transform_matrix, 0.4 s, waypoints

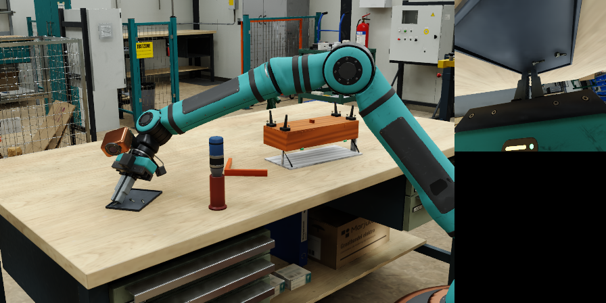R 677 718 19, -26 66 -71, -93 -37 0, 6. Camera -587 1229 505, 80 -54 -26, -57 -82 -2
matrix: 0.261 -0.931 -0.256 0.677 -0.660 -0.365 0.657 0.718 -0.705 -0.003 -0.710 0.019; gripper: 0.006

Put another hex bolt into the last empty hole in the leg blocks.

matrix: 0.254 -0.931 -0.263 0.679 -0.690 -0.365 0.625 0.706 -0.678 0.023 -0.735 0.040; gripper: 0.000
